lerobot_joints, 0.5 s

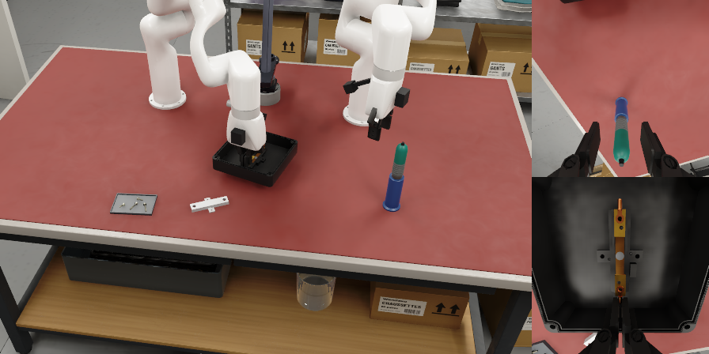R joints 49 19 -8 118 2 43 -122, 444 10 846, 2 -2 -100, 29 96 -1, 4. L joints 36 -18 -37 129 -11 65 -110, 461 359 1002, 1 -1 -100, -90 43 -1, 52. Camera 1718 254 1869, -76 -11 -64, -15 99 0
{"right_j1.pos": 49.2, "right_j2.pos": 19.0, "right_j3.pos": -7.6, "right_j4.pos": 117.8, "right_j5.pos": 1.7, "right_j6.pos": 43.1, "right_j7.pos": -122.0, "right_grip.pos": 4, "left_j1.pos": 35.8, "left_j2.pos": -17.5, "left_j3.pos": -36.6, "left_j4.pos": 129.0, "left_j5.pos": -11.1, "left_j6.pos": 65.1, "left_j7.pos": -110.4, "left_grip.pos": 58}

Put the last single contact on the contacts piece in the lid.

{"right_j1.pos": 49.0, "right_j2.pos": 19.1, "right_j3.pos": -7.5, "right_j4.pos": 118.0, "right_j5.pos": 1.7, "right_j6.pos": 42.8, "right_j7.pos": -122.1, "right_grip.pos": 0, "left_j1.pos": 37.2, "left_j2.pos": -10.8, "left_j3.pos": -45.6, "left_j4.pos": 120.3, "left_j5.pos": -8.1, "left_j6.pos": 67.3, "left_j7.pos": -139.1, "left_grip.pos": 58}
